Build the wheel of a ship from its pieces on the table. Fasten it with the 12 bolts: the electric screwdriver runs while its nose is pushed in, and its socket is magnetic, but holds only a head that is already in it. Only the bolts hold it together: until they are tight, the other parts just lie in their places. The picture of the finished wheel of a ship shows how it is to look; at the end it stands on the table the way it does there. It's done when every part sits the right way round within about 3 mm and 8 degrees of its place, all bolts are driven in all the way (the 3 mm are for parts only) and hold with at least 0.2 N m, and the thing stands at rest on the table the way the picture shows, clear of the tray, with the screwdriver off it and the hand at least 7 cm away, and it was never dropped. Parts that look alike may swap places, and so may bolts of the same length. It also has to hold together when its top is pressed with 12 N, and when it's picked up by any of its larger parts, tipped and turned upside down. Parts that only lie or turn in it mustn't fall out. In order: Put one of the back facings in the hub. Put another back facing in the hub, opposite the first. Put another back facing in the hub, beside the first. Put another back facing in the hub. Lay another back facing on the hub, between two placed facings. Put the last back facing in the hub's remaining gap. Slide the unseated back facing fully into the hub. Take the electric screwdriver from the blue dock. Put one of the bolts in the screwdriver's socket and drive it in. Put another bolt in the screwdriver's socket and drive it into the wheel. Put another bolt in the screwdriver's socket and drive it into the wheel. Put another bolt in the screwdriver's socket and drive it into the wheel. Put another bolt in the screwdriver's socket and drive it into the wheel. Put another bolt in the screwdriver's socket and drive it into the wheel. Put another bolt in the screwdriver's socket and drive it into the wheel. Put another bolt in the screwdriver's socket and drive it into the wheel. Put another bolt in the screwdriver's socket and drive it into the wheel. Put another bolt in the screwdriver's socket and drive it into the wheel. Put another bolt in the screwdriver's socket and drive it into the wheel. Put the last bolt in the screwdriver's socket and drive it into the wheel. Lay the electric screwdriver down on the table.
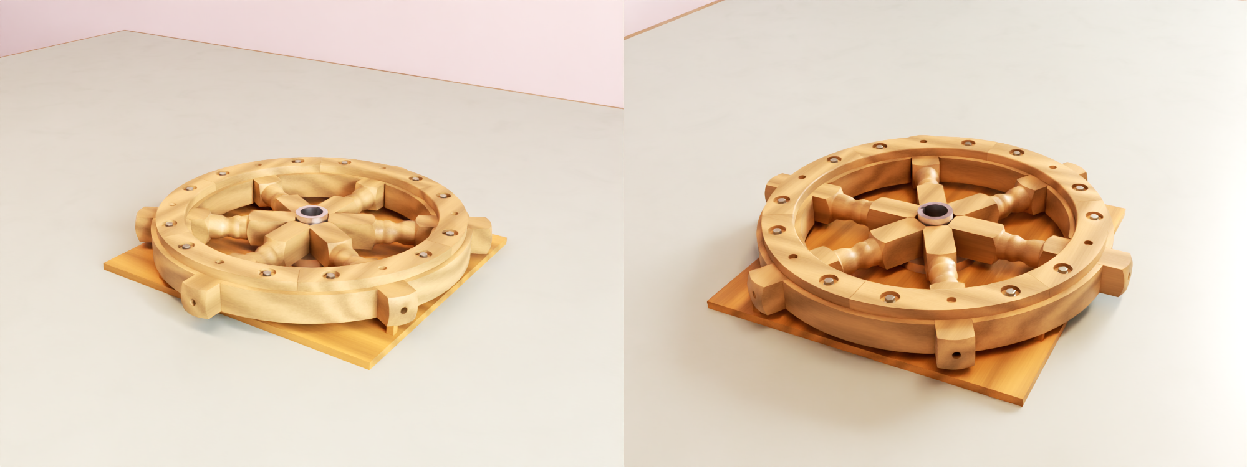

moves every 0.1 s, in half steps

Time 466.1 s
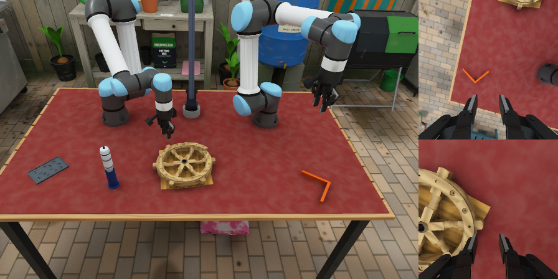C540 R455722522500600499441501580038 L609650483500600499468501595037

R553450511501542502500
R567474514502548499500
R574496516502550499500
R574514516502550499500
R571526515499550498500
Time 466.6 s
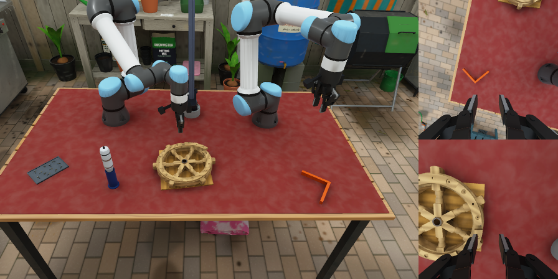C540 R473716526498600499481500598038 L609650483500600499468501595037

R566540513499548498500
R557550511501548497500
R537554508501544497500
R519552506499536498500
R508542504499524498500
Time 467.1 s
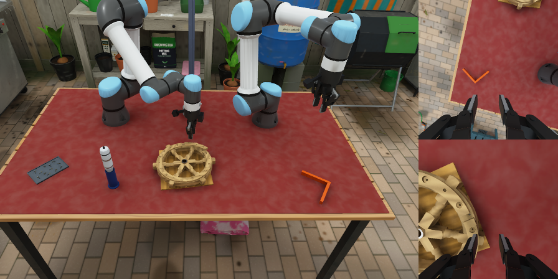C540 R485727528498600499520501598038 L609650483500600499468501595037

R503530501499514498500
R500514500
hold
hold
hold
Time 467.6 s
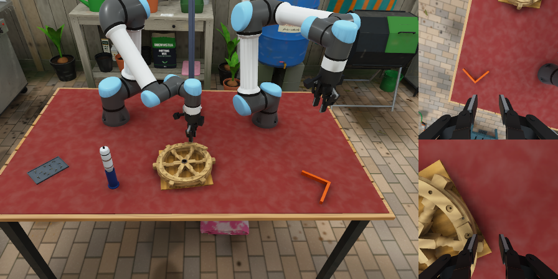C540 R486733529499600499529501596038 L609650483500600499468501595037

hold
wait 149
R500488500
R500474500
R497454499500494500500
R490440497502484499500
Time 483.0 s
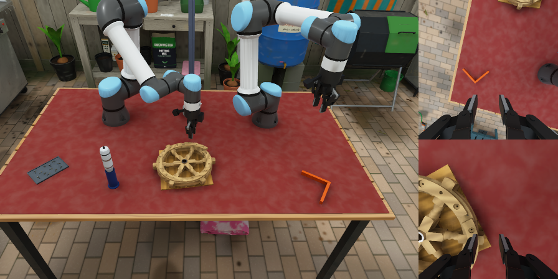C540 R485725528500600499525501597038 L609650483500600499468501595037

R474438492500472500500
R455446486501462502500
R440466485501456502500
R429488485501452502500
R424508484501450502500
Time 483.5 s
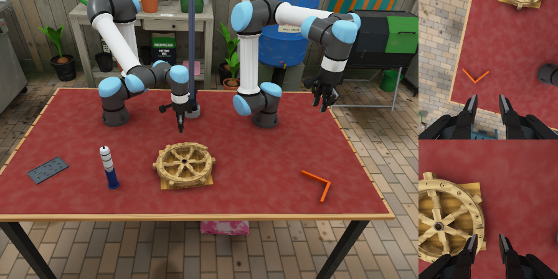C540 R470716525500600499486501599038 L609650483500600499468501595037

R427522486501450502500
R433534486501450502500
R440546487498450501500
R456550490498456501500
R472550493498460501500
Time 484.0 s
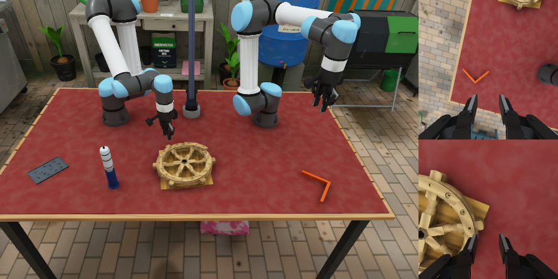C540 R455726521500600500444500583038 L609650483500600499468501595037

R486544496499470503500
R493534498499482503500
R497518499500492500500
hold
hold
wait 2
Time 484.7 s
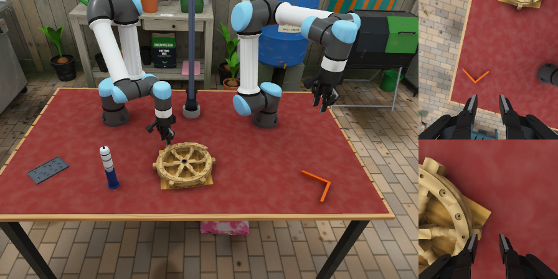C540 R454732521499600500435500576038 L609650483500600499468501595037

hold
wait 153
R500492500
R501482502
R501490502
R500512500
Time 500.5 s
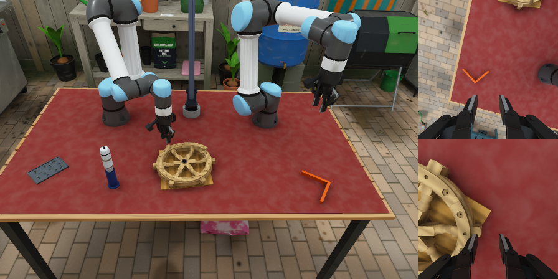C540 R454731521499600500435500576038 L609650483500600499468501595037

R500516500
hold
R500500500
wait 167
R500492500
R498482501
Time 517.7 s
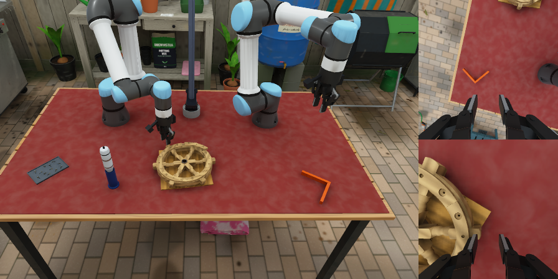C540 R454732521499600500435500576038 L609650483500600499468501595037

R498492501
R500512500
R500516500
hold
hold
